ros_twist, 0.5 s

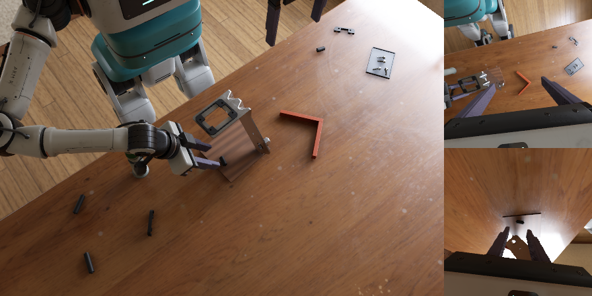R 448 -65 847, 11 58 -81, -98 18 0, 47. L 376 230 1098, 0 0 -100, 0 100 0, 128. Base. Camera 868 -302 1828, -38 25 -89, 55 83 0

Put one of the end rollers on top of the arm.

right_twist: {linear: {x: -0.009, y: 0.015, z: -0.024}, angular: {x: 0.00, y: 0.00, z: 0.00}}
right_gripper: {position: 0.047}
left_twist: {linear: {x: 0.000, y: 0.000, z: 0.000}, angular: {x: 0.00, y: 0.00, z: 0.00}}
left_gripper: {position: 0.128}
cmd_vel: {linear: {x: 0.000, y: 0.000}, angular: {z: 0.000}}
